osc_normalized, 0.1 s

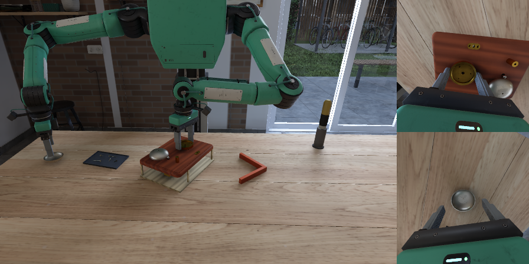R 441 -524 60, 0 0 -100, -87 -49 0, 92. L 440 3 90, 0 0 -100, 83 -56 0, 63. Base. Camera 1284 92 537, -90 -4 -43, -4 100 -1

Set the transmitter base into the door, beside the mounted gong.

[0.000, 0.000, 0.000, 0.000, 0.000, 0.000, -0.68, -0.001, 0.000, -0.006, 0.000, 0.000, 0.000, 0.04, 0.000, 0.000, 0.000]
